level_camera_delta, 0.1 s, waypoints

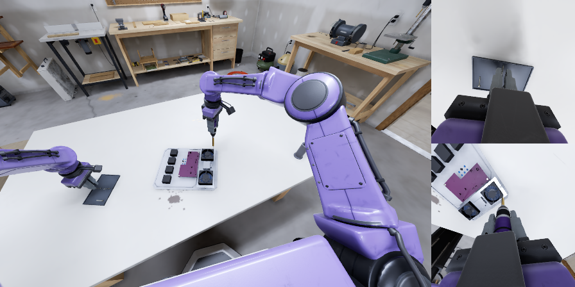R -12 459 500, 0 100 0, 45 0 89, 32. L -561 619 286, -7 100 0, 5 0 100, 9. Base. Camera 658, 0 75 66, 100 0 0

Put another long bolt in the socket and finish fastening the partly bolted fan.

R501504499500500500468 L500499499500501499501 B500500499
